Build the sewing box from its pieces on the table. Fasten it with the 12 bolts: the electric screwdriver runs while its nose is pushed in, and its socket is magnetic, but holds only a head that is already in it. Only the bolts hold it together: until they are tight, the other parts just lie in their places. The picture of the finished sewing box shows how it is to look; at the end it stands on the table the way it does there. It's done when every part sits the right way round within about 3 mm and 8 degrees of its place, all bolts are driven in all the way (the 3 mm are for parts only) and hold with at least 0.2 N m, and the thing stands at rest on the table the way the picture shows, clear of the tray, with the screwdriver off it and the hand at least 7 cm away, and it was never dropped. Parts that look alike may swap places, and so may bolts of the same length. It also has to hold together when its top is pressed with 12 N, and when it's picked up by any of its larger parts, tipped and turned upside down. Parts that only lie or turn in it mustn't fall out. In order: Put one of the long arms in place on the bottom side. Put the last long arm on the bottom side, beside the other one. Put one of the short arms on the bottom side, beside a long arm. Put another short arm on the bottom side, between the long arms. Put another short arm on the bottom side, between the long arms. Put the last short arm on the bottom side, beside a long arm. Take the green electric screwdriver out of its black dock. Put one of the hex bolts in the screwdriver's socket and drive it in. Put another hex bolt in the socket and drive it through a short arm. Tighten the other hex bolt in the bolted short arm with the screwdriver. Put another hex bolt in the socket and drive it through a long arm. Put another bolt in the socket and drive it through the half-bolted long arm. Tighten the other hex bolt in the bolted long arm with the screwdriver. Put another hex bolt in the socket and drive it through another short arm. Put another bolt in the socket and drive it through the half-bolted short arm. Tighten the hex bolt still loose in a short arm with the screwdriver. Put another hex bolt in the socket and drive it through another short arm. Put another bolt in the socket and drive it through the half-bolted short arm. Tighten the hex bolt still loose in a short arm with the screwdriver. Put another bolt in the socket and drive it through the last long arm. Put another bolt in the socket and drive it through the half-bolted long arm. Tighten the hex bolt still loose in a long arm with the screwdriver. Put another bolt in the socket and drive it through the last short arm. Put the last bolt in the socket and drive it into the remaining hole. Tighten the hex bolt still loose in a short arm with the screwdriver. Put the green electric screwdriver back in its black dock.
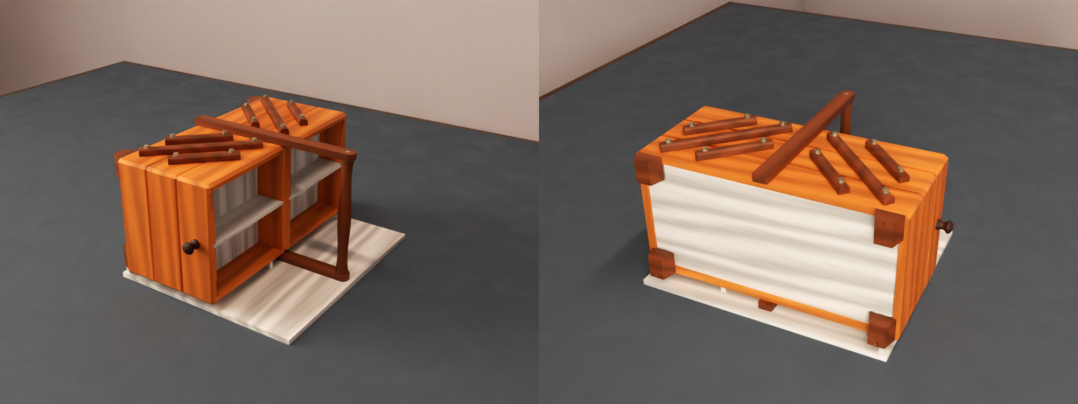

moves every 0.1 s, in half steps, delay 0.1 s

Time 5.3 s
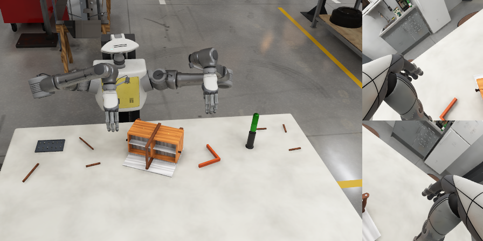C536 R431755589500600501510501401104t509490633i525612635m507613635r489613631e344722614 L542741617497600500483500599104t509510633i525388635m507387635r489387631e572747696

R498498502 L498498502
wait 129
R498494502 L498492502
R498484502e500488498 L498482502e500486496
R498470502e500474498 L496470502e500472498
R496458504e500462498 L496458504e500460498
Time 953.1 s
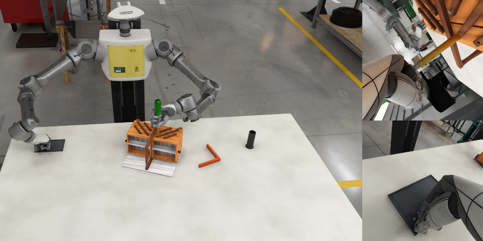C536 R326830617482598512584509553000t519544622i520557623m507547575r489544567e300764678 L480759588470513406595492468000t523435615i522458571m506460572r489461564e556772703

Rt499502500
Rt499502499 L500506502
Rt499502499
Rt499502499
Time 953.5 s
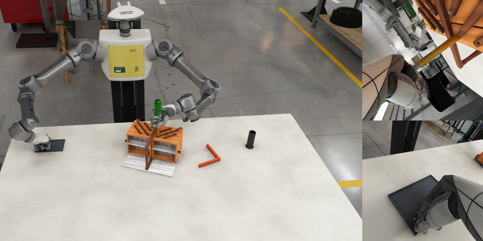C536 R326830617482598512584509553000t519544622i520557623m507547575r489544567e300764678 L480759588470513406595492469000t523435615i522458571m506460572r489461564e556772703

Rt499502499
Rt499502500
Rt499502500
Rt499502500
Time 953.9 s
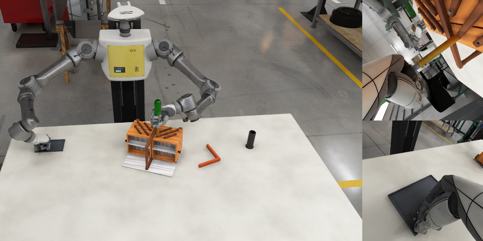C536 R326830617482598512584509553000t519544622i520557623m507547575r489544567e300764678 L480760588470514406595492468000t523435615i522458571m506460572r489461564e556772703

Rt499502499
Rt499502499 L502506502
Rt499502499
Rt499502499
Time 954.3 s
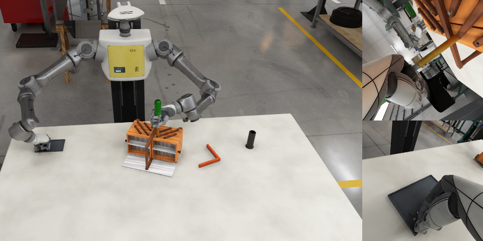C536 R326830617482598512584509553000t519544622i520557623m507547575r489544567e300764678 L480760588470514406595492468000t523435615i522458571m506460572r489461564e556772703

Rt499502500
Rt499502500
Rt499502500
Rt499502499
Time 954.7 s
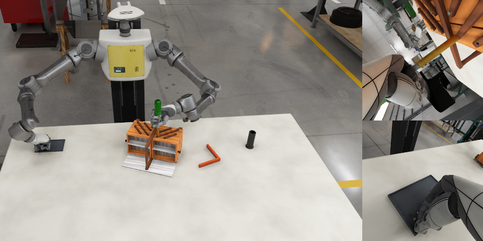C536 R326830617482598512584509553000t519544622i520557623m507547575r489544567e300764678 L480760588470514406595492468000t523435615i522458571m506460572r489461564e556772703

Rt499502499
Rt499502499 L500504502
Rt499502499 L500500502
Rt499502500 L502496502
